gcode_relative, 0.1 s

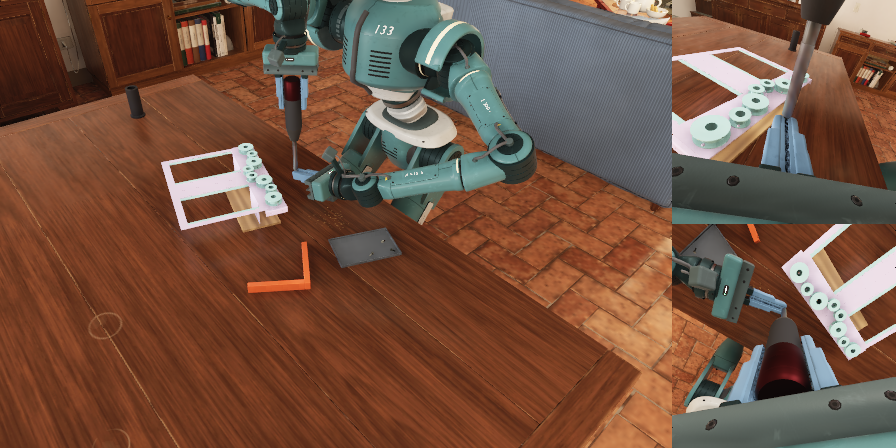R 408 73 1055, -1 0 -100, 73 -68 -1, 38. L 406 85 871, 17 -96 -24, -98 -17 0, 2. Base. Camera 1015 897 1554, -52 -57 -64, -75 66 2

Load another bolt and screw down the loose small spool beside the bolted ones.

T1 G91 G1 X0.0 Y0.6 Z0.0 A0.1 B-0.1 C7.9 S27.8
T2 G91 G1 X0.0 Y0.0 Z0.0 A0.0 B0.0 C0.0 S0.0
